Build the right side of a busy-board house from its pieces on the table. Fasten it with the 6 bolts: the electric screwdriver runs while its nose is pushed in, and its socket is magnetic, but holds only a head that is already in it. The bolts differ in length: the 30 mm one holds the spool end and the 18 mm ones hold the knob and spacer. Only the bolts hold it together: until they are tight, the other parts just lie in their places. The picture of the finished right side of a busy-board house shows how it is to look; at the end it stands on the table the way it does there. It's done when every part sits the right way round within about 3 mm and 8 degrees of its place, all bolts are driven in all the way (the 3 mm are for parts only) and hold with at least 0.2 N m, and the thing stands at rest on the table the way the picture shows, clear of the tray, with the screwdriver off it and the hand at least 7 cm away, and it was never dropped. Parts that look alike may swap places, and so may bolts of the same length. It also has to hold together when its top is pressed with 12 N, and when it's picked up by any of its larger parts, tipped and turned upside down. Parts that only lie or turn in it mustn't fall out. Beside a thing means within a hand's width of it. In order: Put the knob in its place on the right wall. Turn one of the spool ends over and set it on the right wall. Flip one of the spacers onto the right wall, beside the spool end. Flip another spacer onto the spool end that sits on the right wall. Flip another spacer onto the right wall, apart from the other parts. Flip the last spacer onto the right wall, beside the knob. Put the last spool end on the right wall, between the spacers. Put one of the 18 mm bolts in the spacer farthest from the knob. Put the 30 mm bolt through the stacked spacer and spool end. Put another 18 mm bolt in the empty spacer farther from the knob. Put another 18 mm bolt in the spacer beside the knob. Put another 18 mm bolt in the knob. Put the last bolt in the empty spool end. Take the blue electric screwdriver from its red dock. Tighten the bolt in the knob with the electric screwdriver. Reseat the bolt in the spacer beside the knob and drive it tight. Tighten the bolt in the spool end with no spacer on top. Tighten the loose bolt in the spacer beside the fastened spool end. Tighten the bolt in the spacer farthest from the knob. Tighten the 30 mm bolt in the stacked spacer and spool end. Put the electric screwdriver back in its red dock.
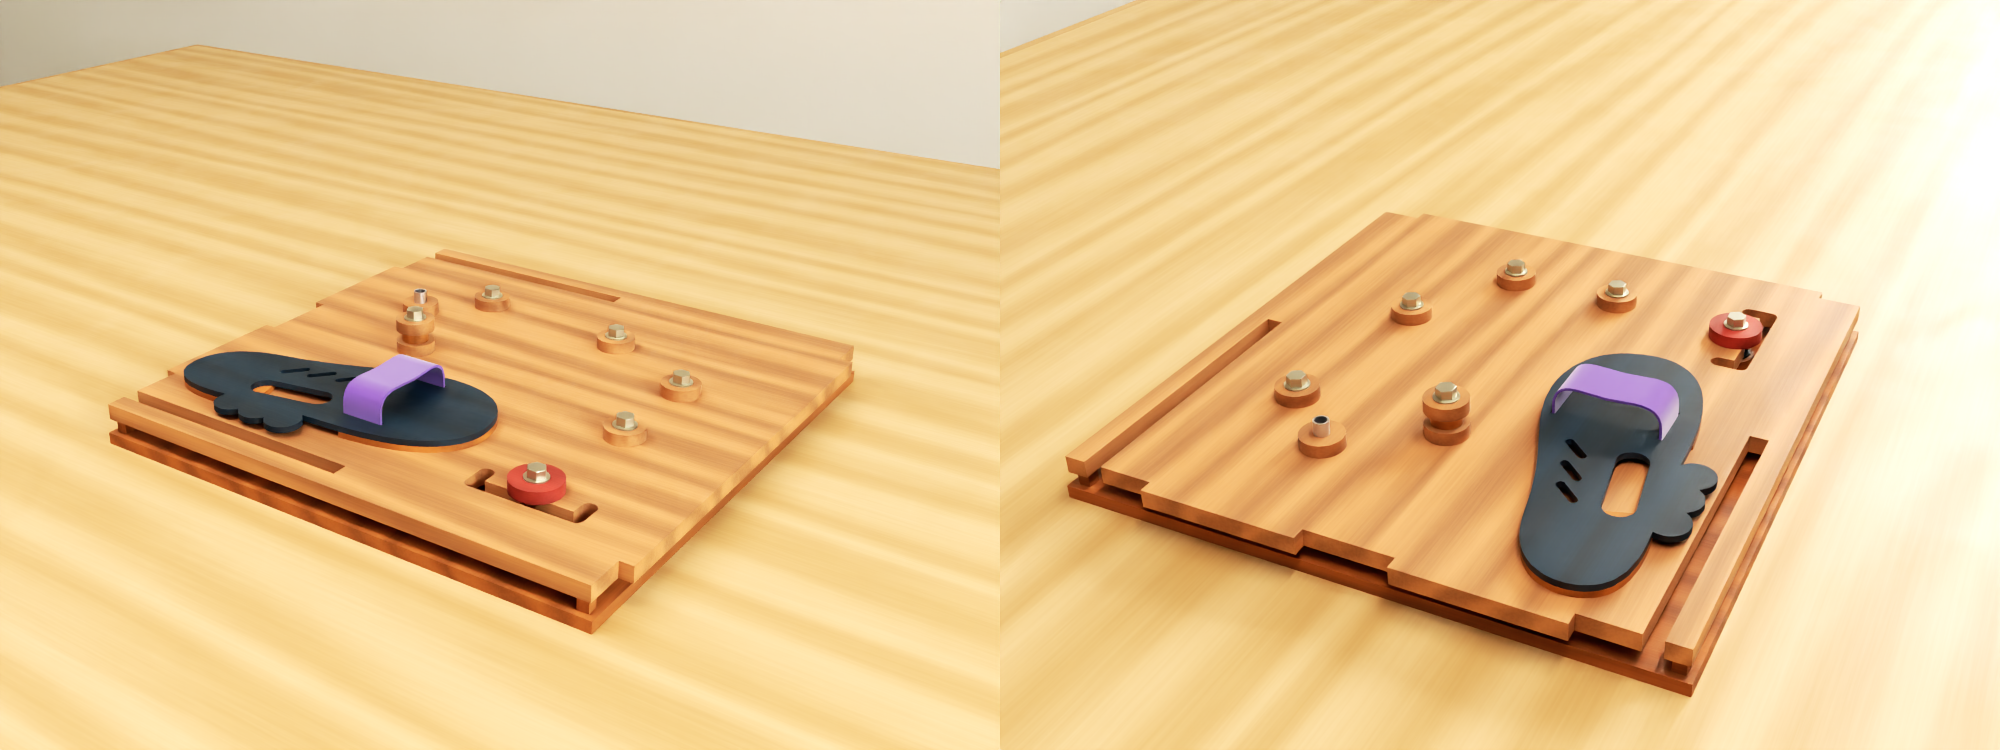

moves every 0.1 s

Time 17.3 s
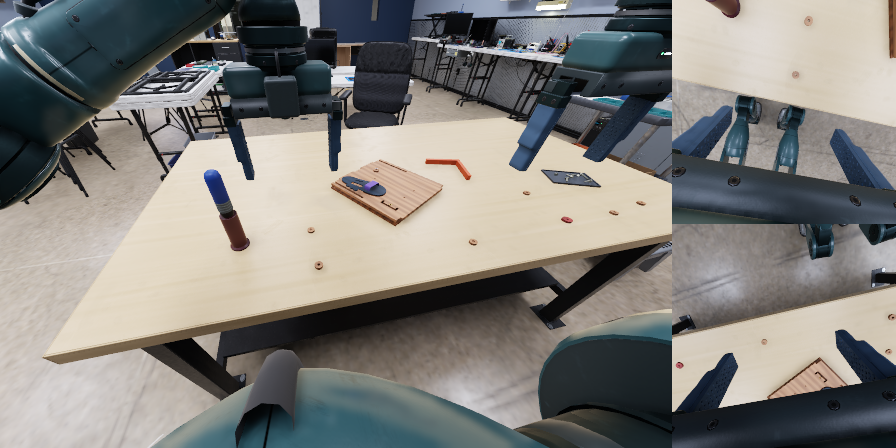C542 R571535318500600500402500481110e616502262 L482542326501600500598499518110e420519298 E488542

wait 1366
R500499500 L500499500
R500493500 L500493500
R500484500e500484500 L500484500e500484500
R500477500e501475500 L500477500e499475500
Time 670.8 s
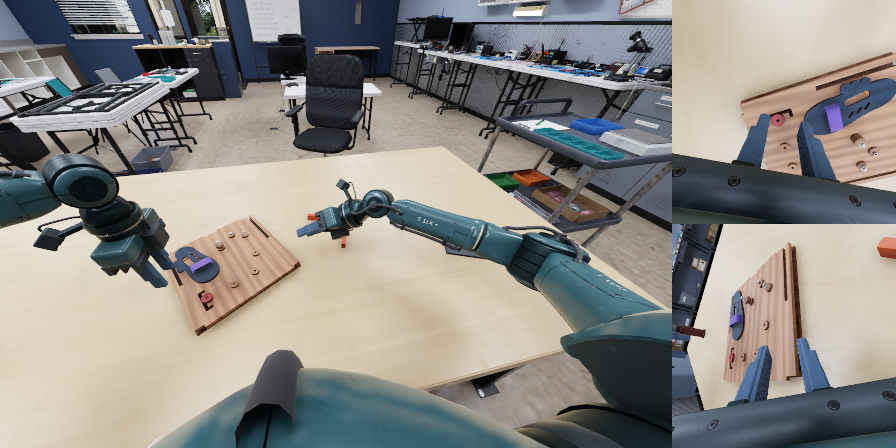C542 R479605358418556514552562559030e583574307 L412595320500600501482499598032e368533259 E488542

R554501500475516493500
R553500501475517492500
R553500501476518492500
R554502500476520492500
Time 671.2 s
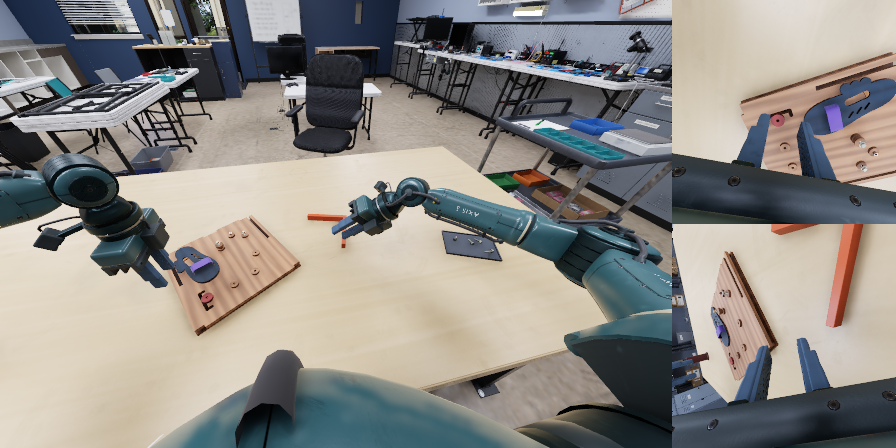C542 R503605358428569512570570517030e597566302 L412595320500600501482499598032e368533259 E488542

R554502500477521492500
R553502500478522491500
R554501500479523491500
R554501500480524491500
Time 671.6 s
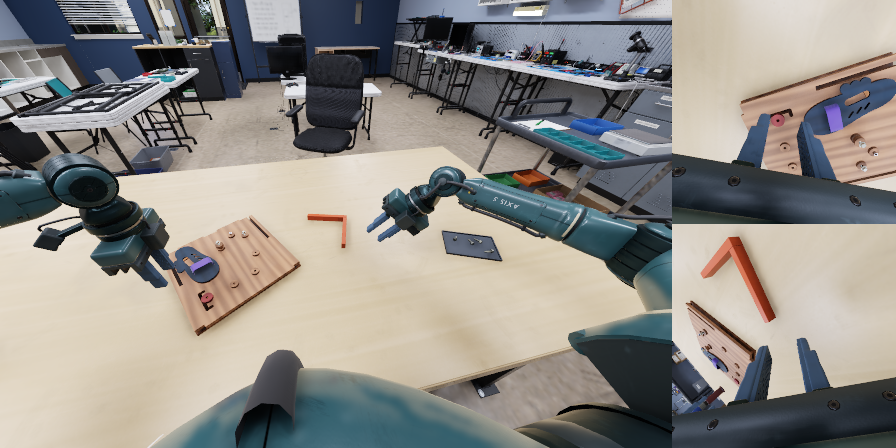C542 R526605358441580510575559470030e607559296 L412595320500600501482499598032e368533259 E488542

R554503500481524491500
R554503501482524491500
R554502501484525491500
R553501501485525491500
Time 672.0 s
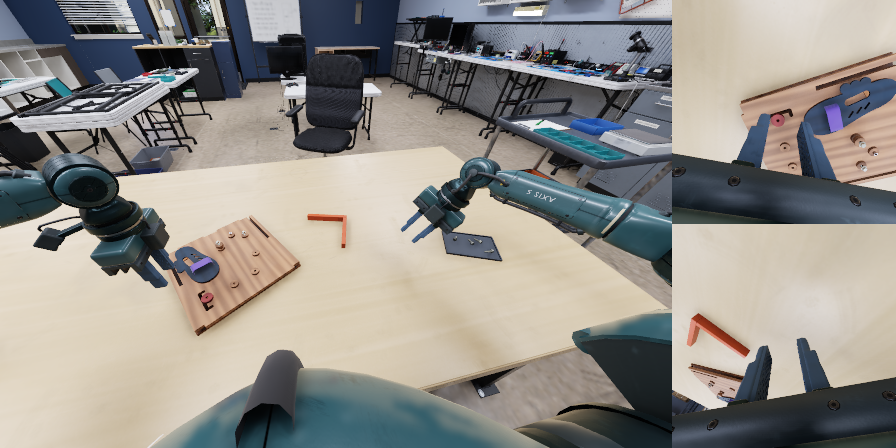C542 R550607357455589507562537431030e613554289 L412595320500600501482499598032e368533259 E488542

R555502501486524491500
R554503501488523492500
R555502501490523492500
R554500500491522491500
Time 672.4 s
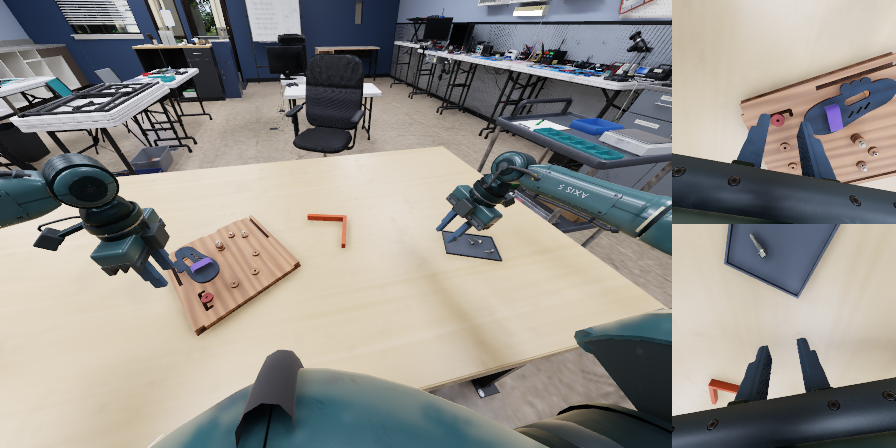C542 R574607357468595505536517408030e617551284 L412595320500600501482499598032e368533259 E488542

R554500499492521492500
R553501499493521493500
R553502499494519493500
R551504499495517493500
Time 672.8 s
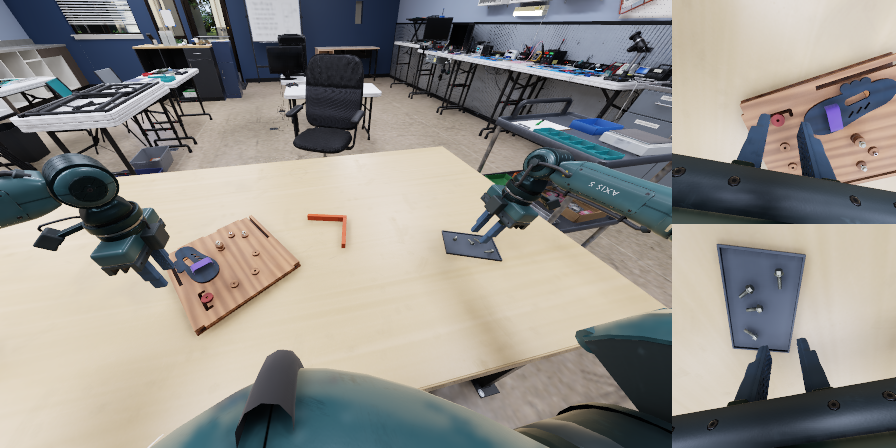C542 R598608356479598503508504400030e620548280 L412595320500600501482499598032e368533259 E488542

R546508499496514494500
R539512500497511495500
R524514501498506497500e499499502
R509514501
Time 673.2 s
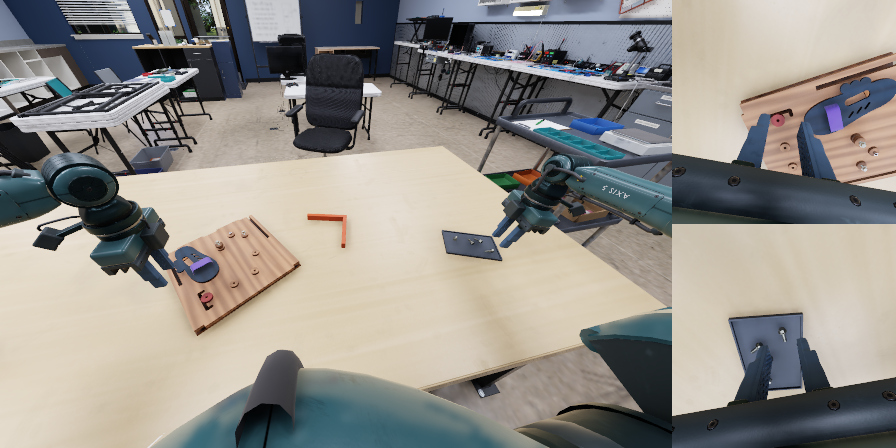C542 R611613356484599501494500400030e620548280 L412594320500600501482499598032e368533259 E488542

R502508501
hold
hold
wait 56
R500501500500501500491
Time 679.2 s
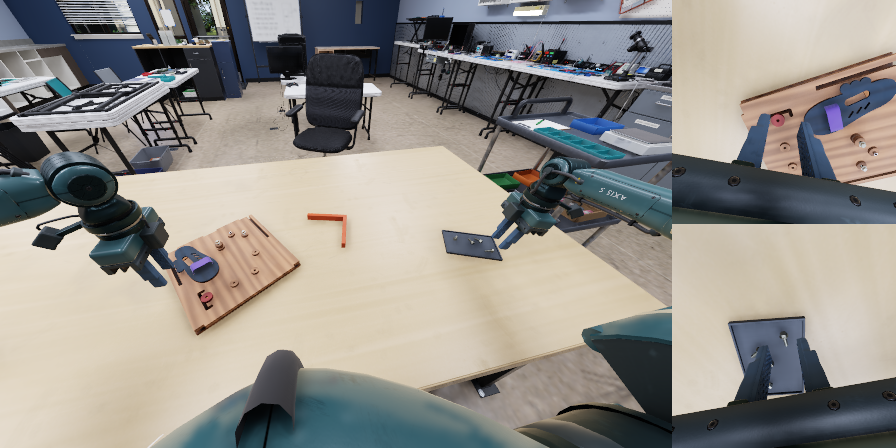C542 R612614356485599501494500400030e619548280 L412594320500600501482499598032e368533259 E488542

R501506500
R501511499
R500515499
R500516500
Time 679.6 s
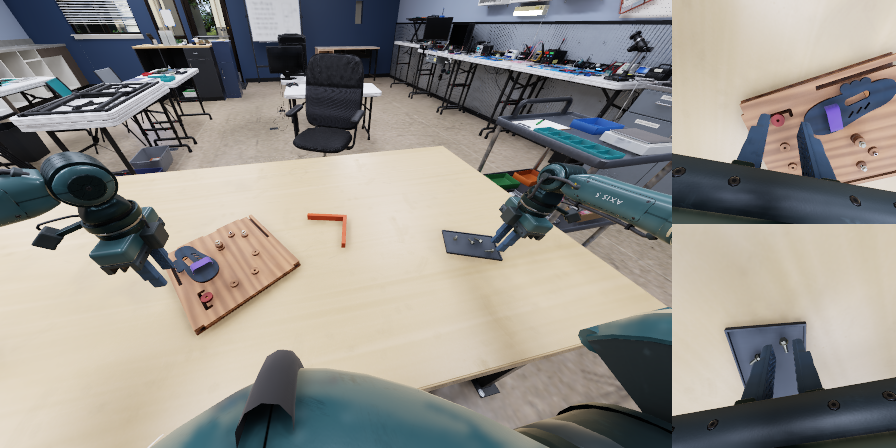C542 R612618355485599501494500400021e619549281 L412594320500600501482499598032e368533259 E488542

R500514500
R500511500
R500507500
R500503500
